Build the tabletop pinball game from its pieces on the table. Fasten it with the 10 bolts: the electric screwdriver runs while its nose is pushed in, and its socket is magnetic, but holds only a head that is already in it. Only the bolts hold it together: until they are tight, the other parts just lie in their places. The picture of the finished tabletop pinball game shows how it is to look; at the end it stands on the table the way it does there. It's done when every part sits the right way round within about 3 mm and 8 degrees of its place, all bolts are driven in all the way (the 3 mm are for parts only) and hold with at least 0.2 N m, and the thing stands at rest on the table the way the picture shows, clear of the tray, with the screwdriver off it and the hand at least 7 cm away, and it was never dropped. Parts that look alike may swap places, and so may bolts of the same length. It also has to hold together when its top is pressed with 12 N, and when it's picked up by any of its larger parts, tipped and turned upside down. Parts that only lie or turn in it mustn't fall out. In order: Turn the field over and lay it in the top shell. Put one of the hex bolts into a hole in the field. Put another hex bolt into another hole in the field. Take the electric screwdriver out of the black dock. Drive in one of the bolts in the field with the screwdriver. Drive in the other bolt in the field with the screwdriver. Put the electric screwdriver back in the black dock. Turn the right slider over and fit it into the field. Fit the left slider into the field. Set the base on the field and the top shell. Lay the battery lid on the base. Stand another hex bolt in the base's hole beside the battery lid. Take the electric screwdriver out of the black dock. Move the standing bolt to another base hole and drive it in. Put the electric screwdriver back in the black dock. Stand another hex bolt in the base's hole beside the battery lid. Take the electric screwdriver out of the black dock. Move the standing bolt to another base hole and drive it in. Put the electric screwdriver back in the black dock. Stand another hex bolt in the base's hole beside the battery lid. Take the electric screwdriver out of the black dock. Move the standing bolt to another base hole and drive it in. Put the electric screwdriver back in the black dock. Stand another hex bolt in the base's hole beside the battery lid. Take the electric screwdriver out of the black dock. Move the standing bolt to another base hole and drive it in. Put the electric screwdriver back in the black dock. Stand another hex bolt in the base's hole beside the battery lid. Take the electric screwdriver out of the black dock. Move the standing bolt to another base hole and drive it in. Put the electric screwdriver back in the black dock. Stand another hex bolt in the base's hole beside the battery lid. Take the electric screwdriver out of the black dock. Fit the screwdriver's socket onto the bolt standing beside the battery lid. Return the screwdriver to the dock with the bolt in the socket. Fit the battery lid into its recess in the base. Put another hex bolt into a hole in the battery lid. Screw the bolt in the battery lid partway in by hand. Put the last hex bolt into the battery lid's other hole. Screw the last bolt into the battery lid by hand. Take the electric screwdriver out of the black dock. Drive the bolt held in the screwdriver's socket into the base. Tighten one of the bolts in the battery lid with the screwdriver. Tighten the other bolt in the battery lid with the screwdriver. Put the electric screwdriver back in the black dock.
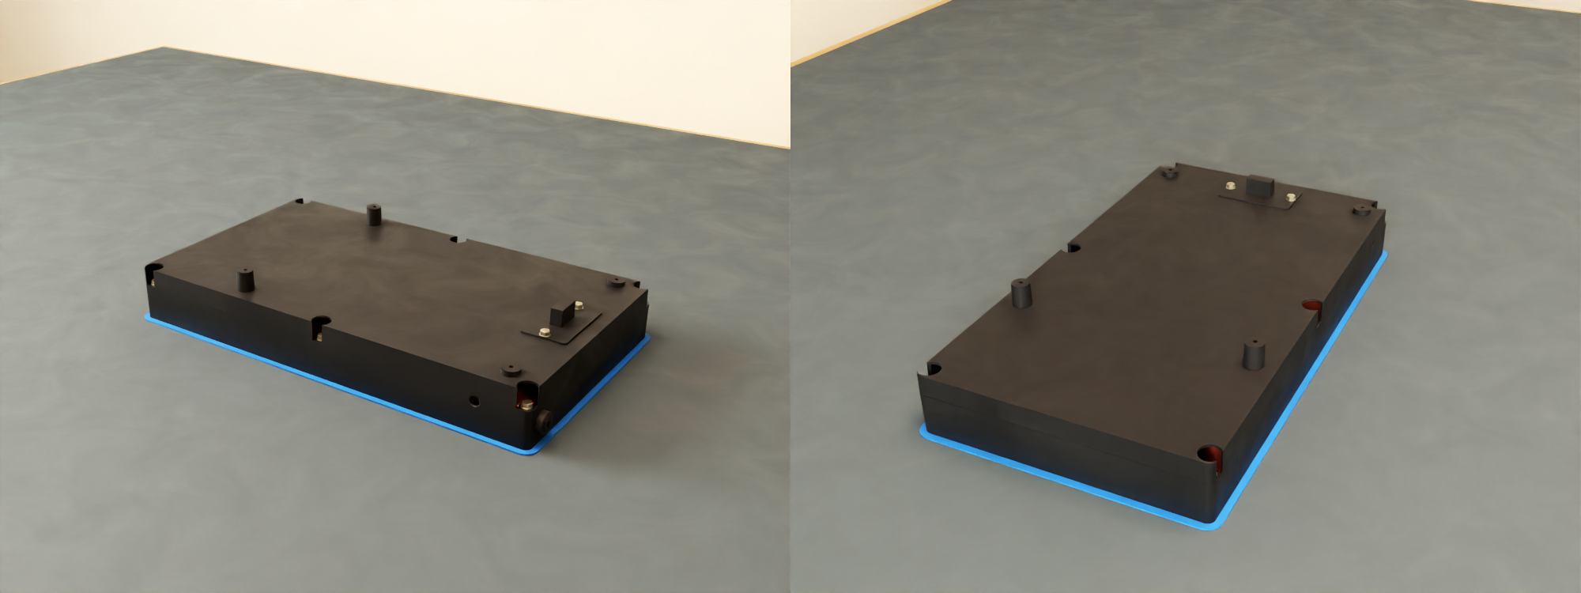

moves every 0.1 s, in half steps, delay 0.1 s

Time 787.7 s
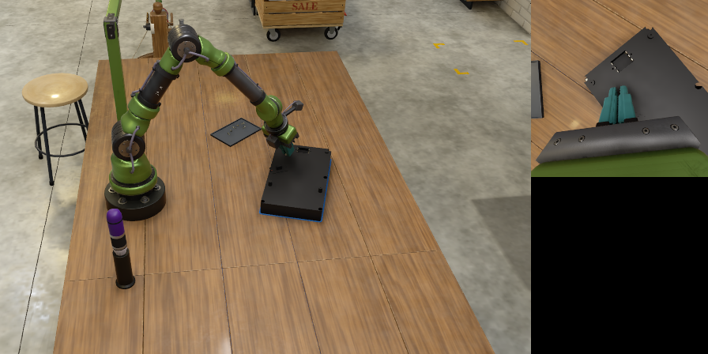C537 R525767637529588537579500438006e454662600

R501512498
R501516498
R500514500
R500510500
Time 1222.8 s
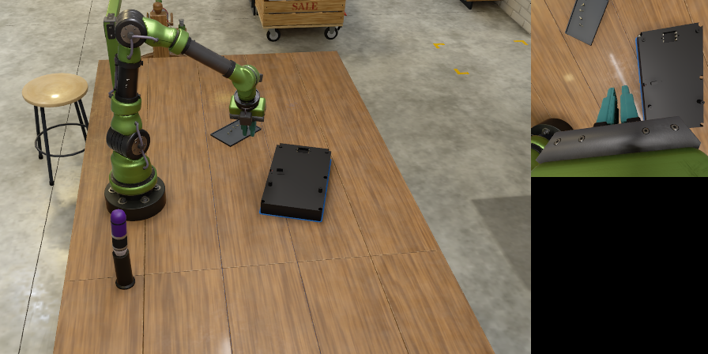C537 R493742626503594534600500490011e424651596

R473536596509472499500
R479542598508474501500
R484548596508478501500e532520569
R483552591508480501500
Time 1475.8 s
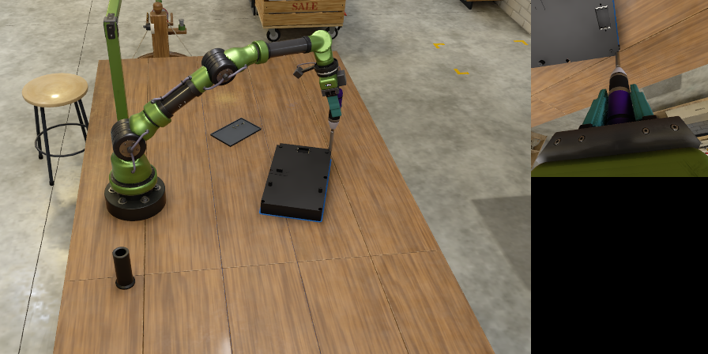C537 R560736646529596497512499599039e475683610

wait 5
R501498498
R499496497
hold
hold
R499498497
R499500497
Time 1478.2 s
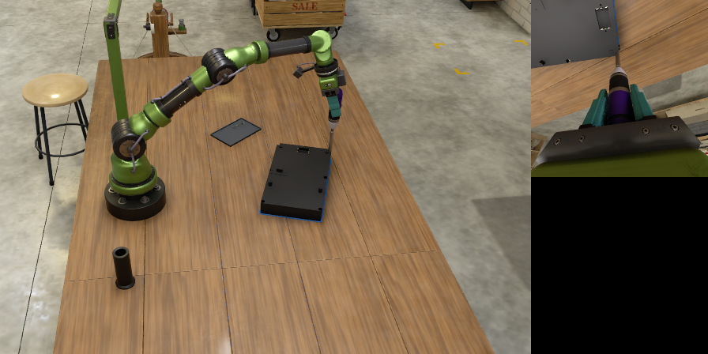C537 R560736646529596497512499599039e475683610

R503496497
R503500497
R501504498
hold
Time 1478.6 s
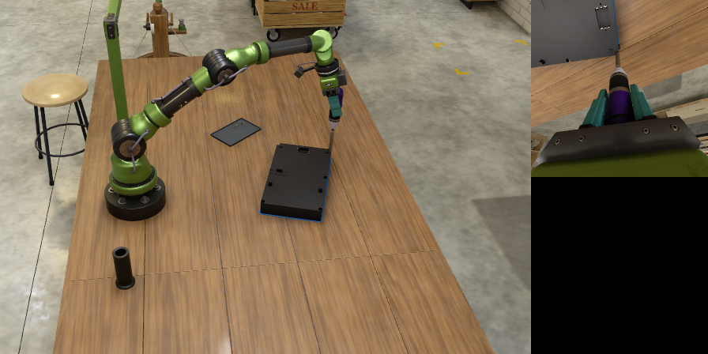C537 R560736646529596497512499599039e475683611

hold
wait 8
R500496500
R497494501
hold
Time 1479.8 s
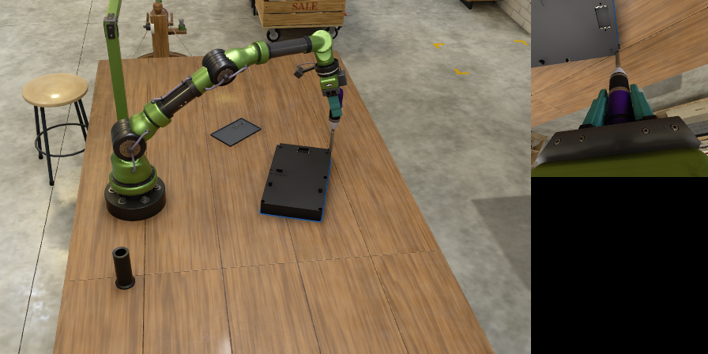C537 R560736646529596497512499599039e475683611

R497496501
R498500499
R500502500
hold
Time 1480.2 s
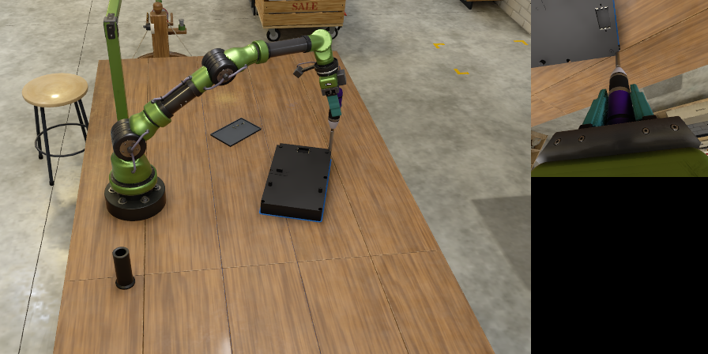C537 R560736646529596497512500599039e475683611

hold
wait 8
R501496498
R499494497
R499494496
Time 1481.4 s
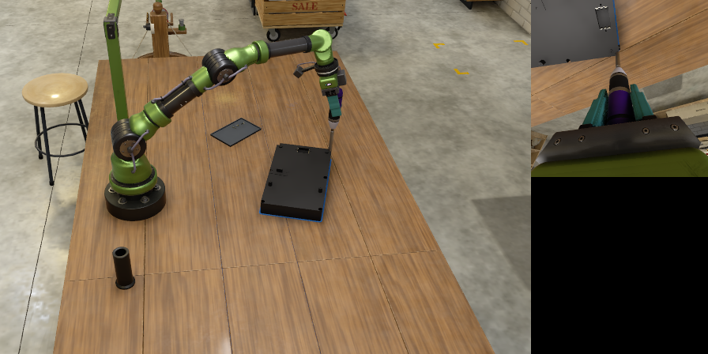C537 R560736646529596497512500599039e475683611

R499498496
R499502496
R499502497
hold
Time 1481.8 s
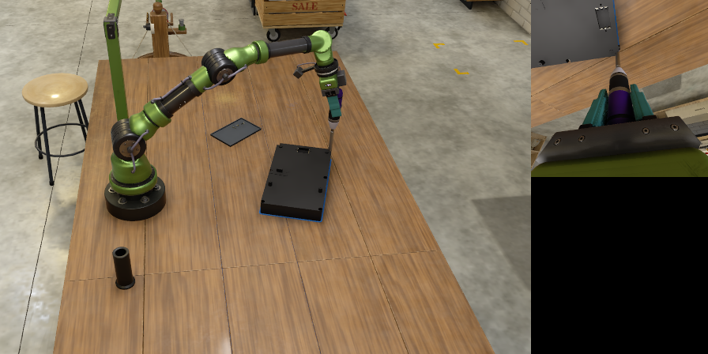C537 R560736646529596498512499599039e475682610

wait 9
R500496500
R502494501
R504496501
R502500501
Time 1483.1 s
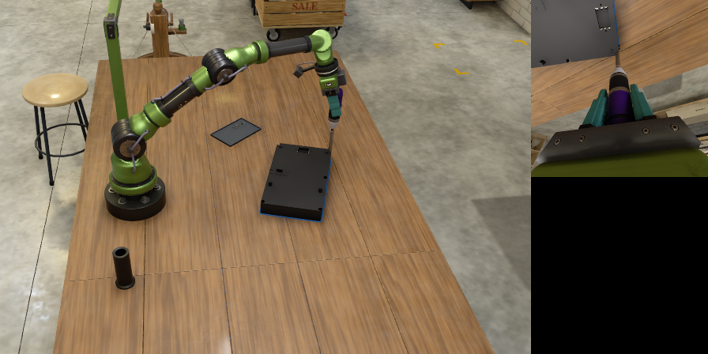C537 R560736646529596497512500599039e475683611

R500502500
hold
R500502500
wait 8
R498500499
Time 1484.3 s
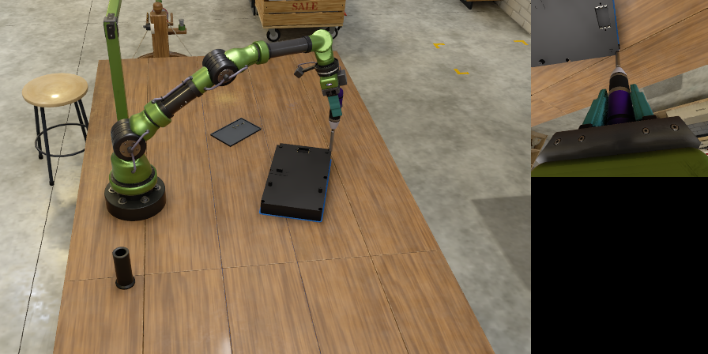C537 R560736646529596496512500599039e475684611

R498496499
R499496497
R499496496
R501496496
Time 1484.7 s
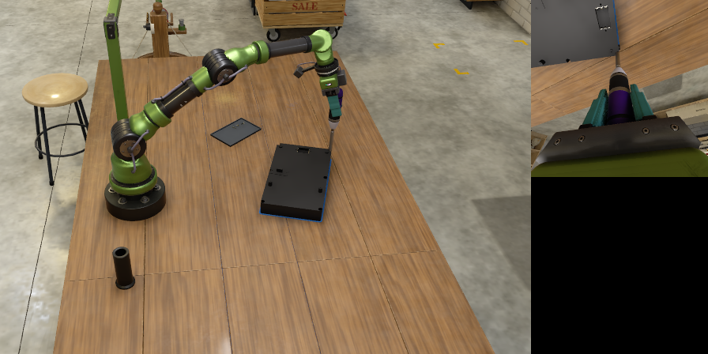C537 R560736646529596497512500599039e475683611

R503496499
R504498501
R501498504
R497496503
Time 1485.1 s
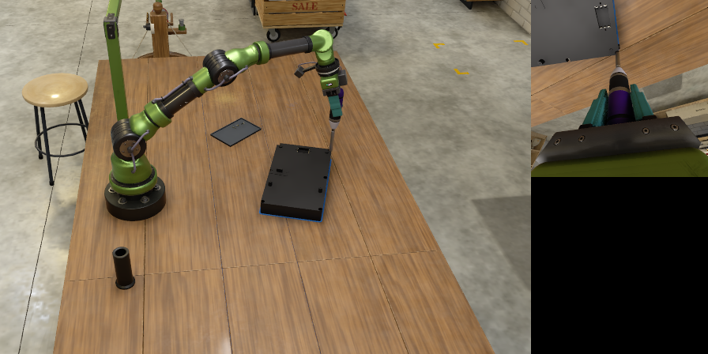C537 R561736646529596497512500599039e475684611

R496496501
R494496498
R496496494
R500498494
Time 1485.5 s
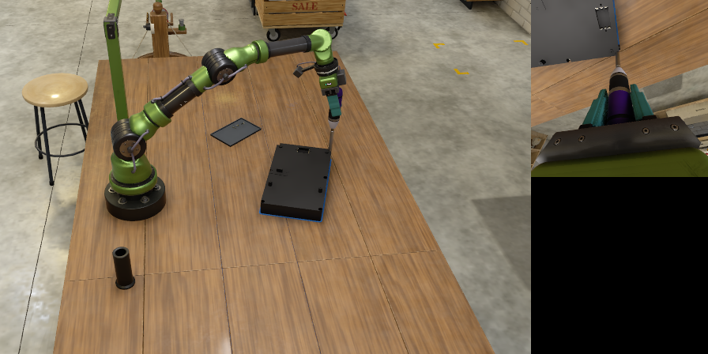C537 R560735646529596497512500599039e475683611

R504500493
R506498496
R506498500
R503500503
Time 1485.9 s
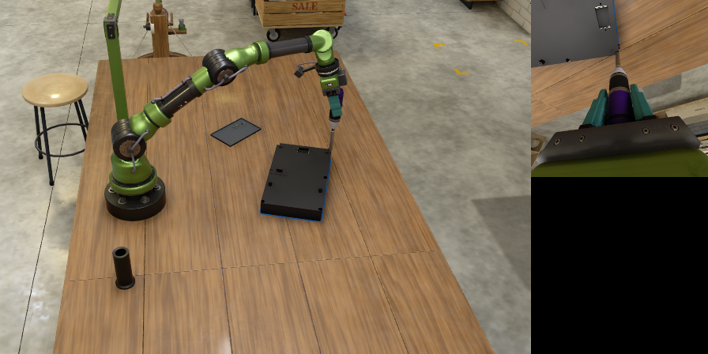C537 R561735646529596498512499599039e475683611

R498498506
R494498504
R491498501
R492496498
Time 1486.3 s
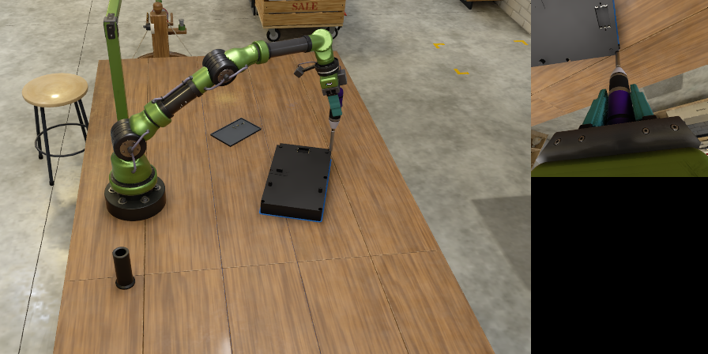C537 R560736647529596496512500599039e475684612

R496494492
R501498492
R507498492
R508500496
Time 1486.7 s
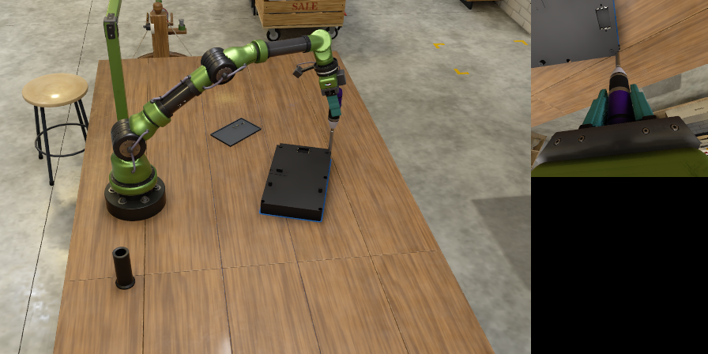C537 R560735646529596498512499599039e474682610

R506500502
R501500509
R497500510
R492500506
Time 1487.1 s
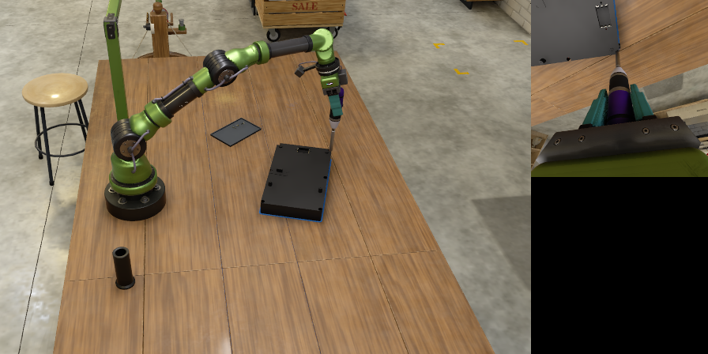C537 R561735646529596496512501599039e475684612

R490498499
R494496492
R497498489
R504498489
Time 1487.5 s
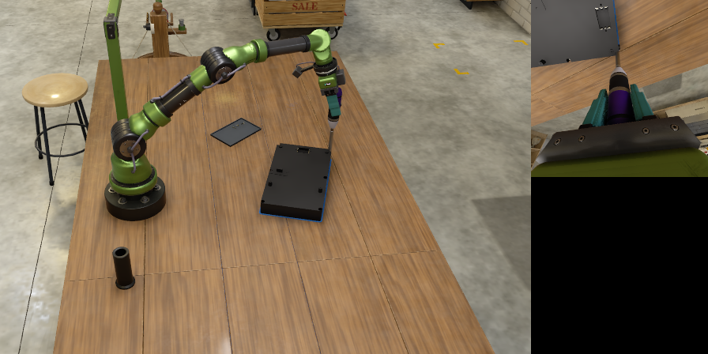C537 R560735646530595497512499599039e474682611

R509498492
R508500496
R501502498
R498502499
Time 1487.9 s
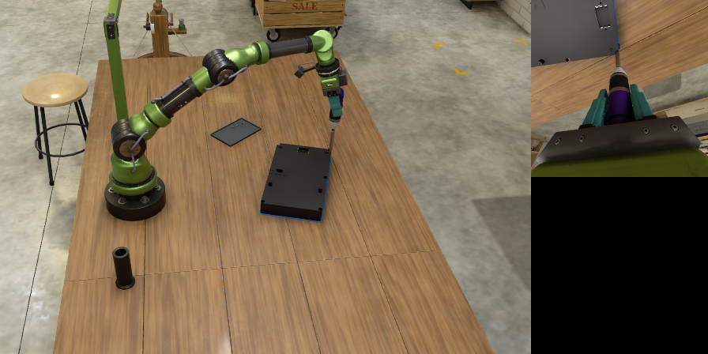C537 R561736646529596498512499599039e475683611

R499500502
R499500502
R497500503
R496500501
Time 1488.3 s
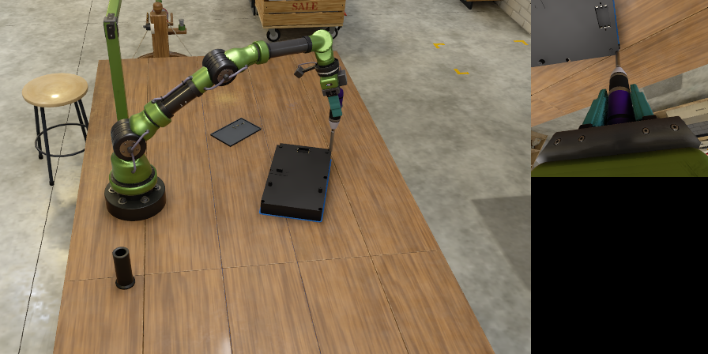C537 R561736646529596497512500599039e475683611

R494500500
R495500496
R499500496
hold
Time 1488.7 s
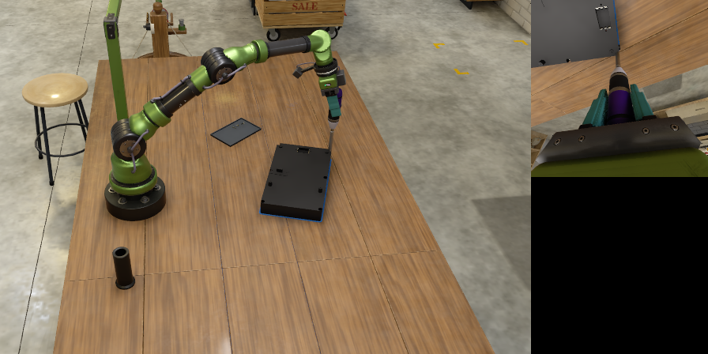C537 R560736646530595497512499599039e474682611

R503500497
R503502499
R500504500
hold
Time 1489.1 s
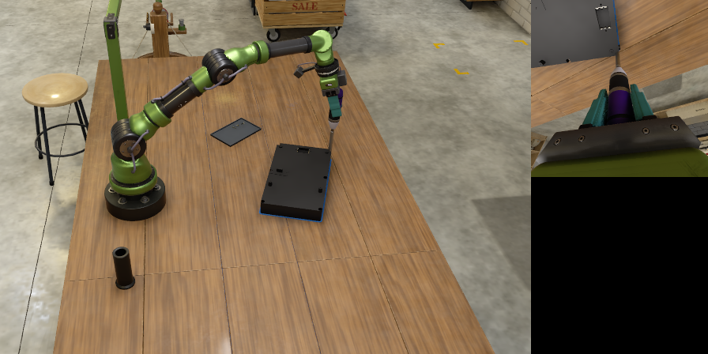C537 R560736646529596497512499599039e475683611

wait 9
R500502500
R498500499
hold
hold
R501500498
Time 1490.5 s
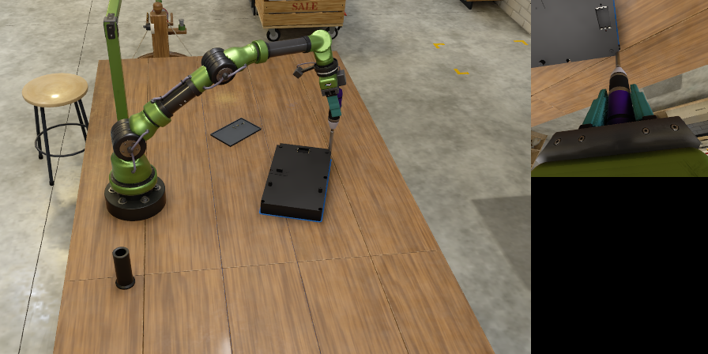C537 R560736646530595497512500599039e474682611

hold
hold
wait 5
R499498497
R499496497
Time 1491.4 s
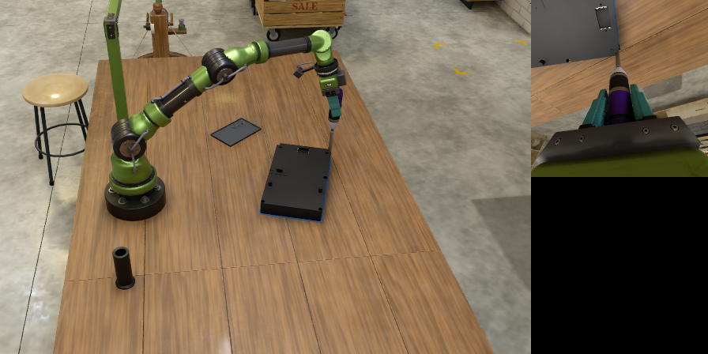C537 R560736646529596497512499599039e475683611

hold
hold
R501500498
R501502498
R498502499
